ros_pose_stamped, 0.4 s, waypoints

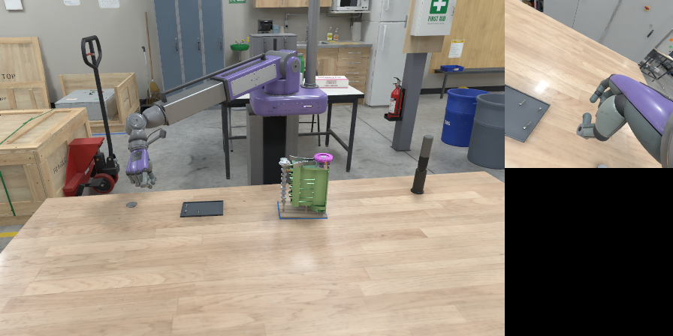R 600 -533 105, 7 24 -97, 99 -10 5, 8, tips 17 28 104, 18 66 103, 6 35 83, -8 31 75, -17 31 67. Base. Camera 1687 -308 659, -90 10 -42, 11 99 -1
pose: {position: {x: 0.5999, y: -0.5334, z: 0.1051}, orientation: {x: -0.734, y: -0.667, z: -0.110, w: 0.066}}
gripper: {position: 0.0076}
thumb: {thumb_x: 0.0167, thumb_y: 0.0279, thumb_z: 0.1038}
index: {index_x: 0.0180, index_y: 0.0664, index_z: 0.1026}
middle: {middle_x: 0.0065, middle_y: 0.0347, middle_z: 0.0833}
ring: {ring_x: -0.0084, ring_y: 0.0307, ring_z: 0.0755}
little: {little_x: -0.0171, little_y: 0.0312, little_z: 0.0668}
base: {forward: 0.0000, left: 0.0000, turn_left: 0.000}

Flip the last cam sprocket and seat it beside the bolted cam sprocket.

pose: {position: {x: 0.5087, y: -0.6525, z: 0.0296}, orientation: {x: -0.847, y: -0.496, z: -0.166, w: 0.095}}
gripper: {position: 0.0182}
thumb: {thumb_x: 0.0167, thumb_y: 0.0220, thumb_z: 0.1043}
index: {index_x: 0.0163, index_y: 0.0742, index_z: 0.1054}
middle: {middle_x: 0.0064, middle_y: 0.0366, middle_z: 0.0871}
ring: {ring_x: -0.0085, ring_y: 0.0310, ring_z: 0.0780}
little: {little_x: -0.0177, little_y: 0.0320, little_z: 0.0709}
